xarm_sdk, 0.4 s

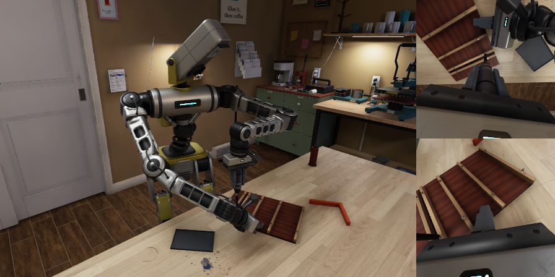R 482 137 24, -10 78 -62, 99 14 1, 0. L 388 90 167, 0 0 -100, 0 -100 0, 29. Base. Camera 1118 -376 679, -85 39 -36, 42 91 0
right.set_servo_cartesian([481.6, 137.4, 23.7, 178.7, -51.7, 98.9])
right.set_gripper_position(0)
left.set_servo_cartesian([388.4, 90.4, 166.7, -179.9, 0.1, 0.1])
left.set_gripper_position(228)
base.move(0.0, 0.0, 0.0)

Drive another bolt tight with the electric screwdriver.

right.set_servo_cartesian([480.0, 133.9, 11.9, 179.5, -50.2, 98.3])
left.set_servo_cartesian([388.5, 90.0, 157.4, -179.9, 0.1, 0.1])
left.set_gripper_position(3)
base.move(0.0, 0.1, 0.0)
